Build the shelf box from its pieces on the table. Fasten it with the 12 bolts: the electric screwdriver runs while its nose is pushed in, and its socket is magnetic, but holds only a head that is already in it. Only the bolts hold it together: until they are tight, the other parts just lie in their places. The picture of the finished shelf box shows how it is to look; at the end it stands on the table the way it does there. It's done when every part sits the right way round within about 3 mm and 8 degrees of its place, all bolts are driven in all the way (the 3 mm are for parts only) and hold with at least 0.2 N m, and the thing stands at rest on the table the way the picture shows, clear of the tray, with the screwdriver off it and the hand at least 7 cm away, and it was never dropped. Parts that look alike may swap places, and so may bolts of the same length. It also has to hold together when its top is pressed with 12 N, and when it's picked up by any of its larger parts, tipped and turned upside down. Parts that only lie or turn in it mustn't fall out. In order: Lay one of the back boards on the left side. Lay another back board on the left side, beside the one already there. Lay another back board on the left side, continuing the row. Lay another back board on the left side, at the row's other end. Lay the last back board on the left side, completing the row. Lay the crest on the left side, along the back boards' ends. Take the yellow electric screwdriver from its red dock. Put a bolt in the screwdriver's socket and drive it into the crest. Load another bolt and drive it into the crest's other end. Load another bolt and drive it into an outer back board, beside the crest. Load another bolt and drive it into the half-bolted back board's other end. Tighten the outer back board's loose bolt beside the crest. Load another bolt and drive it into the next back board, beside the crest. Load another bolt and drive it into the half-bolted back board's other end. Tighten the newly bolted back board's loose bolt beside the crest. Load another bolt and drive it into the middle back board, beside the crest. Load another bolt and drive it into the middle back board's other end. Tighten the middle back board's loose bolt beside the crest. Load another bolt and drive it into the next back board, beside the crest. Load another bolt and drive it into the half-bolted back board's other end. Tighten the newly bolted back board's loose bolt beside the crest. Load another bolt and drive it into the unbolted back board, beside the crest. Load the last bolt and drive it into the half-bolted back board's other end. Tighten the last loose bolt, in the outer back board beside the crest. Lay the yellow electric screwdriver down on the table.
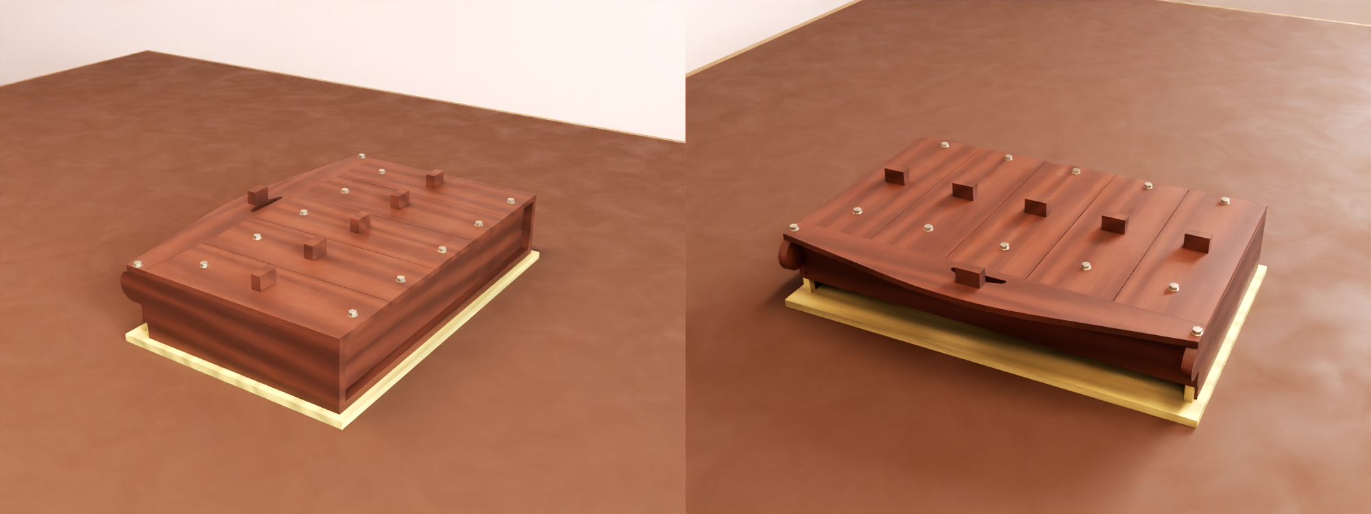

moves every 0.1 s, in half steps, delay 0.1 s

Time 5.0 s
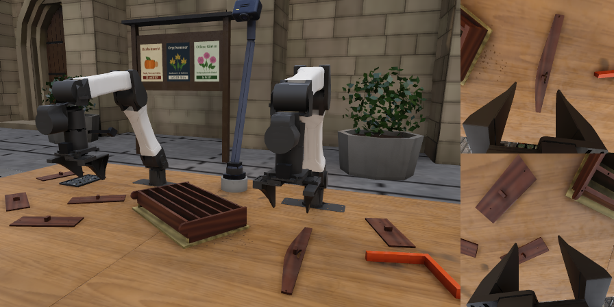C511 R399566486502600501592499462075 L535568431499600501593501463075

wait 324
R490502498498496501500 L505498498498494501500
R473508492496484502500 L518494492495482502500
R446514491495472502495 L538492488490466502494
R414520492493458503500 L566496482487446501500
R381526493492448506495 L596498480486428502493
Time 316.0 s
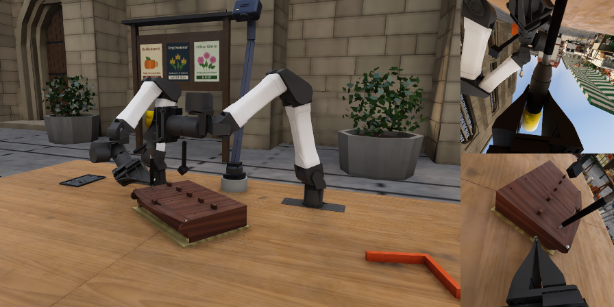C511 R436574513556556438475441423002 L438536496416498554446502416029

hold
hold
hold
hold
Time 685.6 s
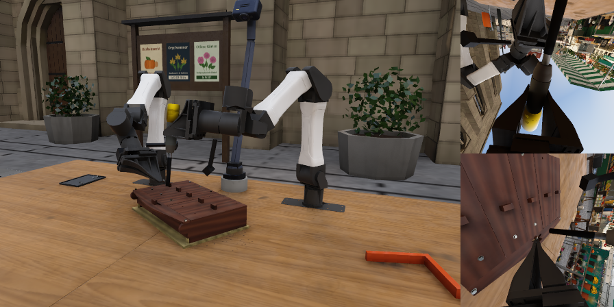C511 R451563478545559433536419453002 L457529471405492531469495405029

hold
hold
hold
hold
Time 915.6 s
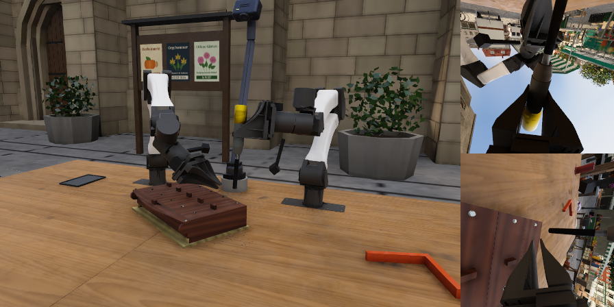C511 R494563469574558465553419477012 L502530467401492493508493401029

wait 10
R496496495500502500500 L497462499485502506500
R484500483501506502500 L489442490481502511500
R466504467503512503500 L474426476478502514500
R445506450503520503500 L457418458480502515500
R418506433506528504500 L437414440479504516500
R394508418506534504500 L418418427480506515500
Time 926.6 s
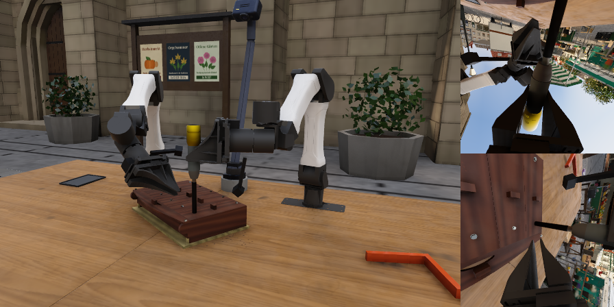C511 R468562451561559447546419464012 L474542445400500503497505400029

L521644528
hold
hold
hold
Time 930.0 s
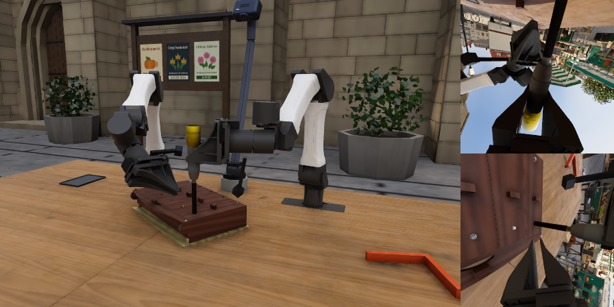C511 R468562451561559447546419464012 L474542444400500502498506400029

L503448503483494512500
L503446503481492513500
L502448499
L501434497479492516500
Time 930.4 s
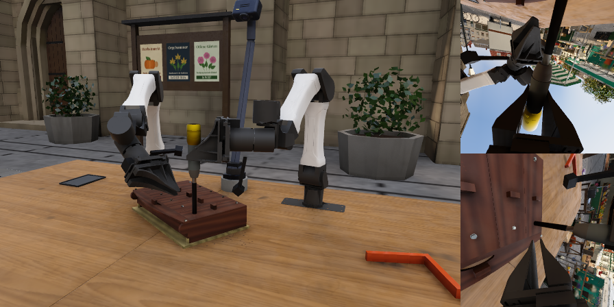C511 R468562451561559447546419464012 L474540445400499502498504400029

L499418494473494518500
L499402494468494523500
L499386494464494527500
L499378494460494528500
L499372494459494531500
L502368495457494532500
L502364495
L502362495455496533500
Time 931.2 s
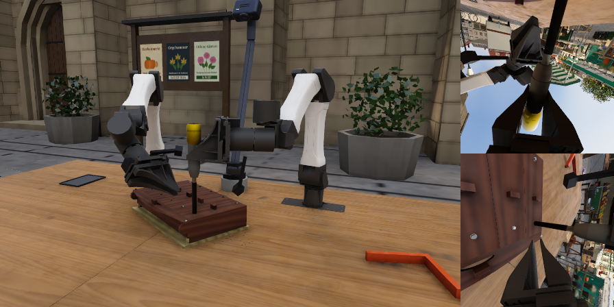C511 R468562451561559447546419464012 L474539445400498501499503400029

L500372496459496531500
L498386495464496527500
L498398496467496525500
hold
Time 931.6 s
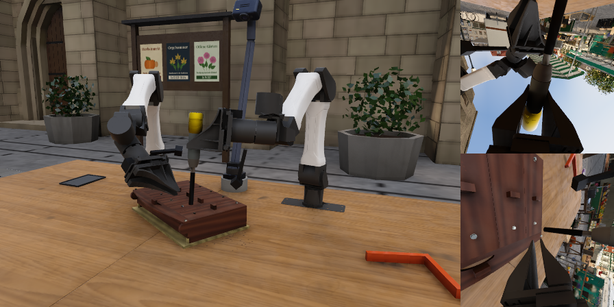C511 R468562451561559447546419464012 L474533444400493500500496400029

hold
L503410503471498519500
L508414509475500518500
L513418514478502514500
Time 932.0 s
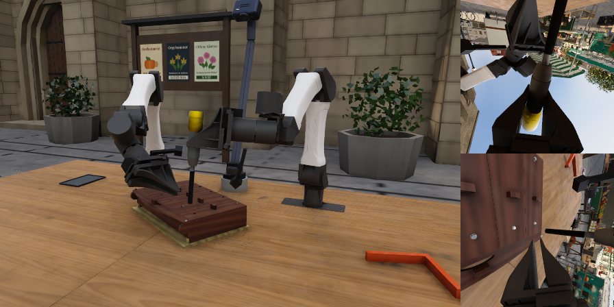C511 R468562451561559447546419464012 L474532444400492500500495400029

L516424521481504511500
L515432520
L512442517484504509500
hold
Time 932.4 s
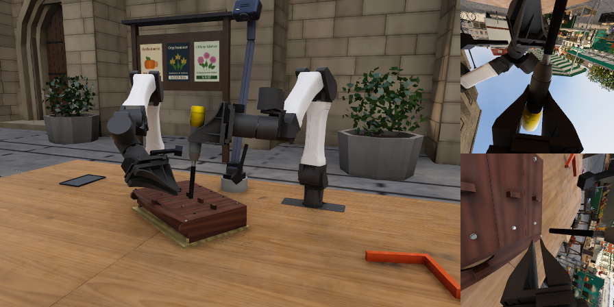C511 R468562451561559447546419464012 L476529446400491501500493400029

hold
hold
hold
hold
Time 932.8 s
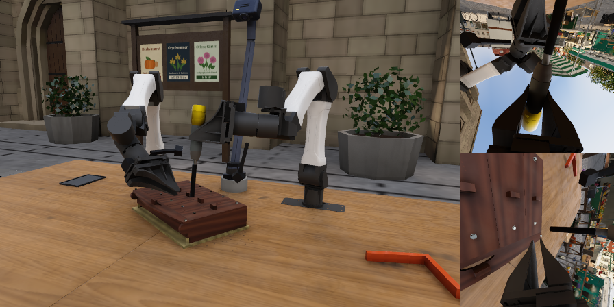C511 R468562451561559447546419464012 L476529447400491502499494400029

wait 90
R500484504502500499500 L512458493481492506500
R501466506504500500500 L524470474477480502500
R500440511506500499500 L543478455469466494500
R500406509506500499500 L567482438459454485500
R501374508 L592490425450444476500
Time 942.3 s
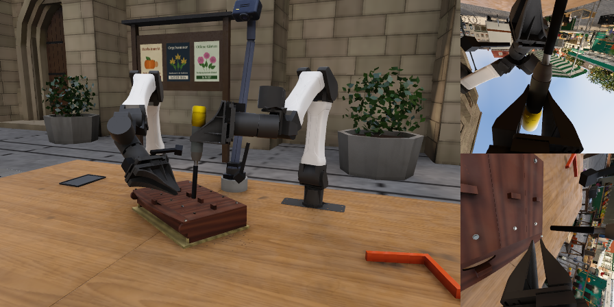C511 R468562452561560448546420462012 L477530446400494499501492400029

R501350513 L609498419445440465500
R499344518 L610508412448442455500
R499348522497500499500 L601520401451448447500
R500372524496500500500 L591542394460456439500
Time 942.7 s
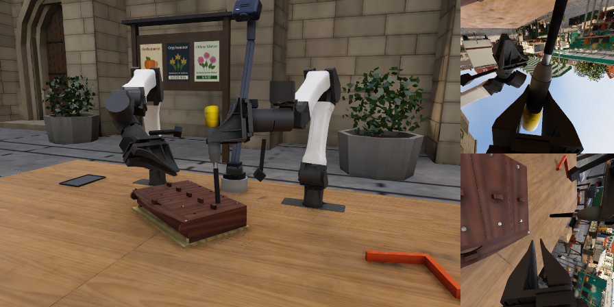C511 R468546450561559448546420463012 L489530436403504477522473406029

R500404524496500500500 L584558387468464431500
R501436522 L582562388472472425500
R501458517500500500500 L585574391476478421500
R501470513497500499500 L592584407484486418500
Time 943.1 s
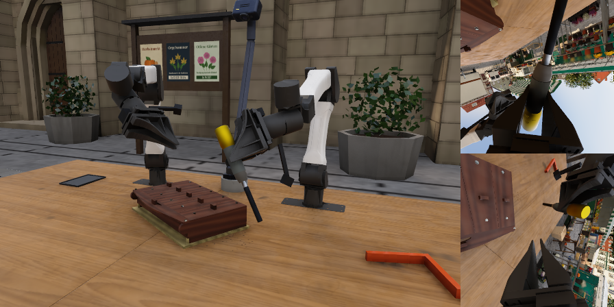C511 R468531451561557446546418466012 L500541424413528459527457414029

L597588422489494415500
L602584438493502414500
L607578446496512412500
L611572460500520410500
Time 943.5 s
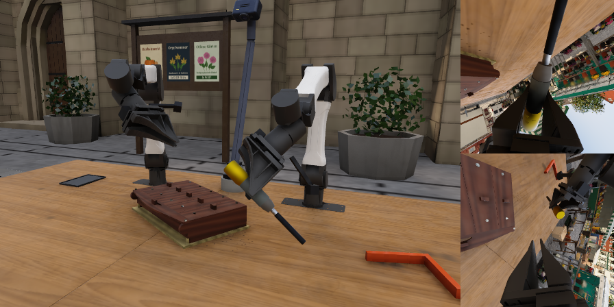C511 R468531451561558446546418465012 L512558414432558455514450414029

L618566470506528410500
L618560481512534412500
L617554492518540416500
L614548500524544420500
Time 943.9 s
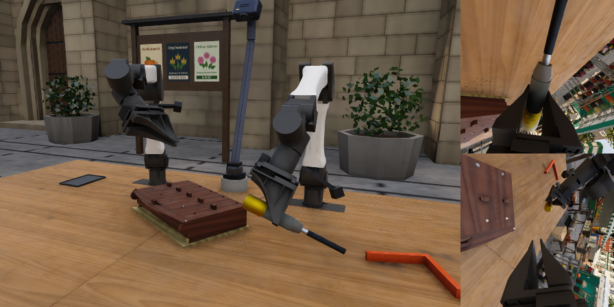C511 R468530451561558446546418465012 L526571411456582464489455411029

L610544506529546426500
L596538506529544437500
L580532504528536449500
L561528499521526463500
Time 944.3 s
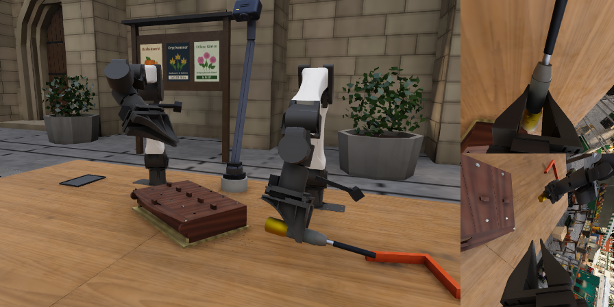C511 R468530451561558446546418465012 L539580413481597483461477411029

L541522493516516476500
L526522489510510483500
L520522487508506488500
L516520486507504490500
